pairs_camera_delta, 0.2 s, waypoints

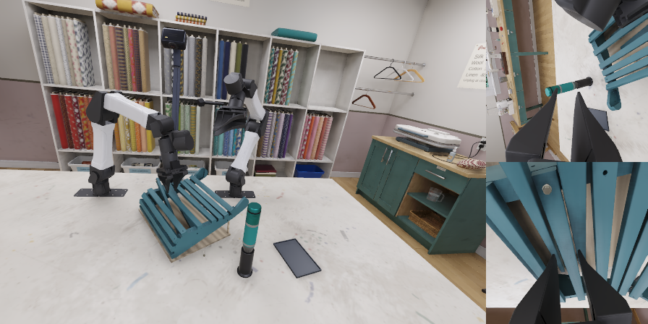R -278 105 845, 13 98 14, 76 -19 62, 28. L -96 -110 773, -18 84 -51, 5 53 85, 24. Camera 556, 11 -92 -37

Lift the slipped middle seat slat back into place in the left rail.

R: position x=+0 y=+4 z=+1 rotation rx=+0.2 ry=-0.2 rz=+0.7 | L: rotation rx=+0.1 ry=+0.4 rz=+0.1
